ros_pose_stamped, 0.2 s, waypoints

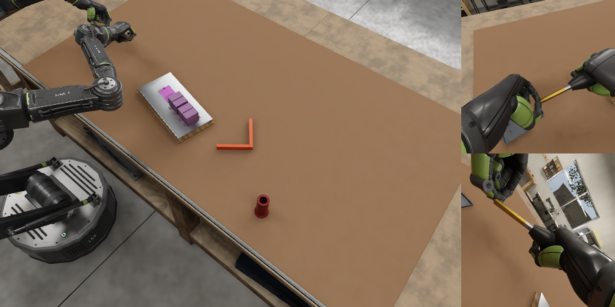R 618 -106 878, 42 -22 -88, 90 25 37, 0, tips 36 65 103, 20 36 70, 5 35 70, -9 31 65, -22 30 62. L 591 36 884, -26 -48 -84, -96 6 26, 0, tips 17 -40 106, 19 -51 108, 7 -45 62, -10 -43 56, -22 -41 51. Base. Camera -36 -1171 1863, 42 35 -84, 64 -77 0
right_pose: {position: {x: 0.6178, y: -0.1058, z: 0.8783}, orientation: {x: 0.611, y: 0.753, z: 0.048, w: 0.240}}
right_gripper: {position: 0.0000}
right_thumb: {thumb_x: 0.0358, thumb_y: 0.0648, thumb_z: 0.1027}
right_index: {index_x: 0.0196, index_y: 0.0360, index_z: 0.0701}
right_middle: {middle_x: 0.0054, middle_y: 0.0347, middle_z: 0.0696}
right_ring: {ring_x: -0.0091, ring_y: 0.0307, ring_z: 0.0655}
right_little: {little_x: -0.0220, little_y: 0.0297, little_z: 0.0625}
left_pose: {position: {x: 0.5907, y: 0.0360, z: 0.8841}, orientation: {x: 0.682, y: -0.674, z: 0.079, w: 0.272}}
left_gripper: {position: 0.0000}
left_thumb: {thumb_x: 0.0174, thumb_y: -0.0398, thumb_z: 0.1062}
left_index: {index_x: 0.0191, index_y: -0.0514, index_z: 0.1080}
left_middle: {middle_x: 0.0068, middle_y: -0.0448, middle_z: 0.0625}
left_ring: {ring_x: -0.0098, ring_y: -0.0427, ring_z: 0.0558}
left_little: {little_x: -0.0223, little_y: -0.0414, little_z: 0.0506}
base: {forward: 0.0000, left: 0.0000, turn_left: 0.000}

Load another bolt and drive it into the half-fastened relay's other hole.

right_pose: {position: {x: 0.6167, y: -0.1132, z: 0.8820}, orientation: {x: 0.610, y: 0.753, z: 0.045, w: 0.242}}
right_thumb: {thumb_x: 0.0341, thumb_y: 0.0695, thumb_z: 0.0993}
right_index: {index_x: 0.0216, index_y: 0.0438, index_z: 0.0562}
right_middle: {middle_x: 0.0053, middle_y: 0.0436, middle_z: 0.0579}
right_ring: {ring_x: -0.0110, ring_y: 0.0406, ring_z: 0.0534}
right_little: {little_x: -0.0208, little_y: 0.0403, little_z: 0.0499}
left_pose: {position: {x: 0.5903, y: 0.0326, z: 0.8847}, orientation: {x: 0.677, y: -0.681, z: 0.079, w: 0.267}}
left_gripper: {position: 0.0008}
left_thumb: {thumb_x: 0.0188, thumb_y: -0.0432, thumb_z: 0.1037}
left_index: {index_x: 0.0197, index_y: -0.0489, index_z: 0.1070}
left_middle: {middle_x: 0.0068, middle_y: -0.0448, middle_z: 0.0635}
left_ring: {ring_x: -0.0098, ring_y: -0.0427, ring_z: 0.0568}
left_little: {little_x: -0.0213, little_y: -0.0414, little_z: 0.0521}
base: {forward: 0.0000, left: 0.0004, turn_left: 0.001}
